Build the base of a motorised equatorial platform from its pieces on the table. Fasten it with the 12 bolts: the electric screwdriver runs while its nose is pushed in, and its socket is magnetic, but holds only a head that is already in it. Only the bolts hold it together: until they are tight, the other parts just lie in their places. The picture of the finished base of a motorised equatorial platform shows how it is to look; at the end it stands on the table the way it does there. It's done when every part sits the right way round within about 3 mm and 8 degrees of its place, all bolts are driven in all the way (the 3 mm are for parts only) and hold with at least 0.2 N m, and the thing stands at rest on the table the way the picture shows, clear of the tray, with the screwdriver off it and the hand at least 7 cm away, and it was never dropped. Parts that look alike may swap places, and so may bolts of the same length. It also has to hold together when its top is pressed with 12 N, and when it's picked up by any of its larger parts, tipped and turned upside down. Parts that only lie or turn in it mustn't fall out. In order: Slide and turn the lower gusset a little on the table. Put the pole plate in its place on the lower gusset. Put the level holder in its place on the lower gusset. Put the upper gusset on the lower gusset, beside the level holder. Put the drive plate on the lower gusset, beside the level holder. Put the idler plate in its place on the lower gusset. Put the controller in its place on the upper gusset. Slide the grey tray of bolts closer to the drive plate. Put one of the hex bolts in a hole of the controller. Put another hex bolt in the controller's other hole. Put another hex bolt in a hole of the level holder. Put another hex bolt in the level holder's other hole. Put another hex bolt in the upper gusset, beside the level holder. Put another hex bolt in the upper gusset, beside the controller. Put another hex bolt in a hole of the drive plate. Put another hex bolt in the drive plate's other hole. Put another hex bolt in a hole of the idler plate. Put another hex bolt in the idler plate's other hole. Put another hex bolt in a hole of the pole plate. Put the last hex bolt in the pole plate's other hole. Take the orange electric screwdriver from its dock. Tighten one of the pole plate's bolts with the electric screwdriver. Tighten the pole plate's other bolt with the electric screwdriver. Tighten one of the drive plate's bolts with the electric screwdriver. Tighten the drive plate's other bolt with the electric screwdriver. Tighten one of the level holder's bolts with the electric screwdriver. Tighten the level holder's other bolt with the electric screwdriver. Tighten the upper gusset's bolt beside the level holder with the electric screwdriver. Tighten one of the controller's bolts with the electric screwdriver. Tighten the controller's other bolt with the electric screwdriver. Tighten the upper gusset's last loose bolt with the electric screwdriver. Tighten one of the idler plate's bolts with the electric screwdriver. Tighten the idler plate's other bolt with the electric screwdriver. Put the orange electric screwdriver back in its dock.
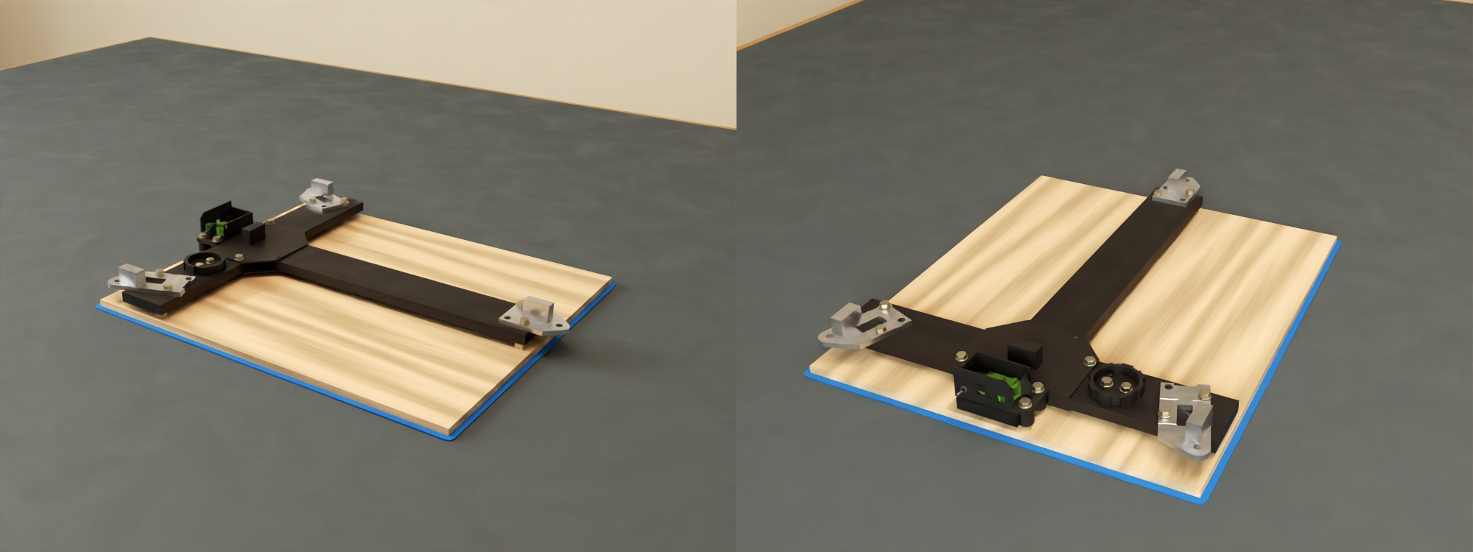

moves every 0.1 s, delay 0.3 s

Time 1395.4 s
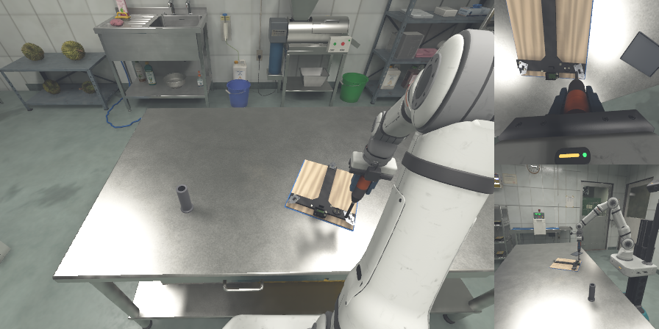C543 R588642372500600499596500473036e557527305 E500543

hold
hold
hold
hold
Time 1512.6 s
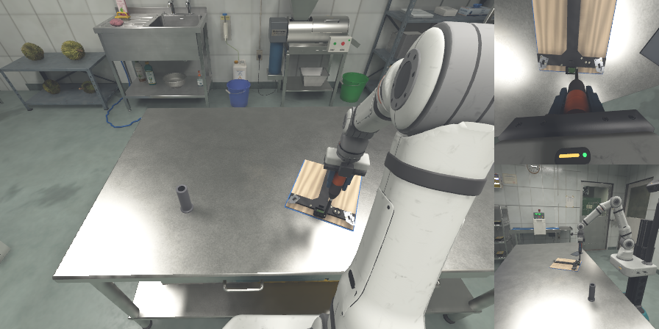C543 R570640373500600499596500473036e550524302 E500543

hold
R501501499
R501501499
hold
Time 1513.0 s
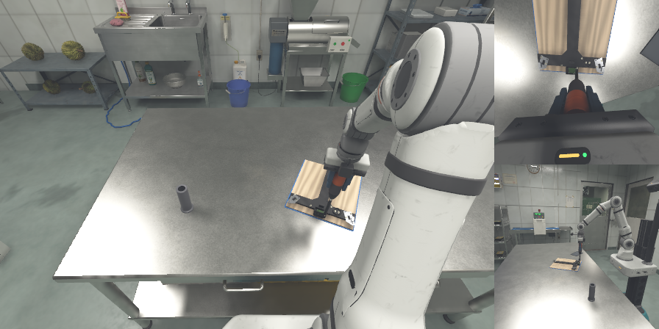C543 R570640373499600499596501473036e550524302 E500543

hold
R500502499
R500503499
R500503500
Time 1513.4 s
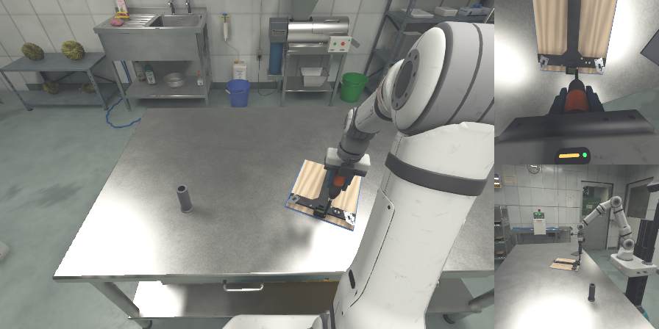C543 R570640373499600499596501473036e550524302 E500543

R500503500
hold
R500503500
hold
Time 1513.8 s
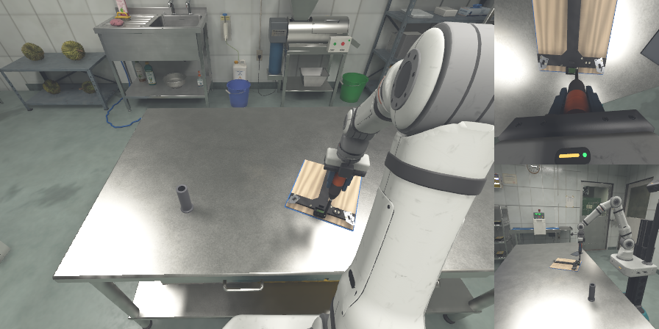C543 R570640373499600499596501473036e550524303 E500543

R500503500
hold
hold
R500504500
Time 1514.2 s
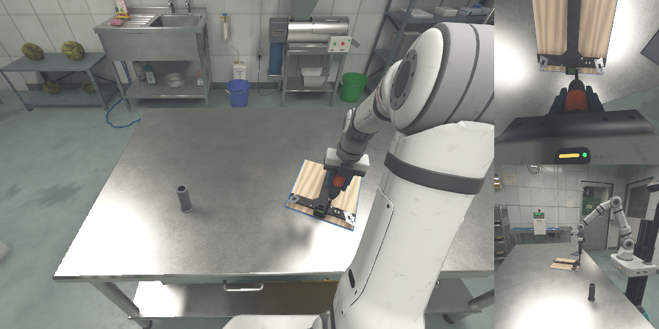C543 R570641374499600499596500473036e550525303 E500543

hold
hold
R500503500
hold
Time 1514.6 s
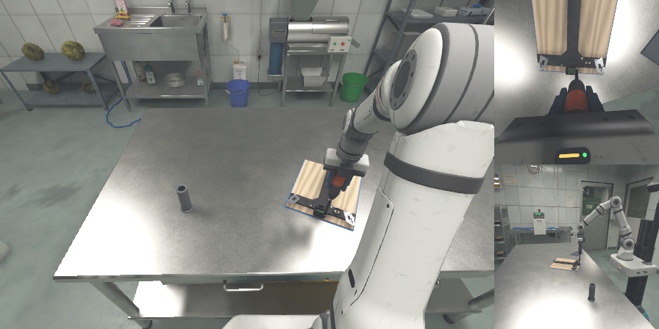C543 R570641374499600499596500473036e550525303 E500543

hold
hold
hold
hold
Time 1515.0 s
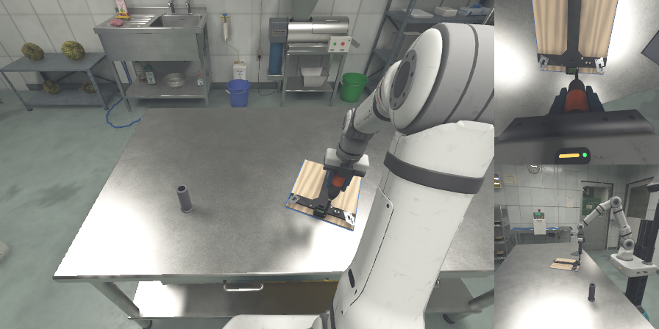C543 R570641374499600499596501473036e550525303 E500543

hold
hold
hold
hold
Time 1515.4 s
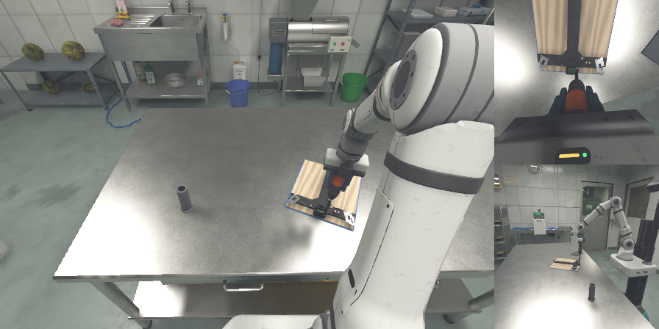C543 R570641374499600499596501473036e550525303 E500543

hold
hold
hold
hold
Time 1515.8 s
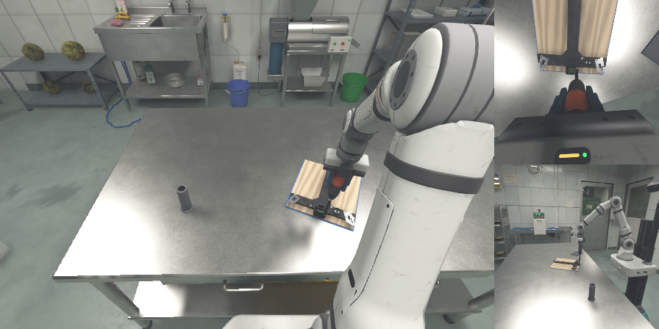C543 R570641374499600499596501473036e550525303 E500543

hold
hold
hold
hold
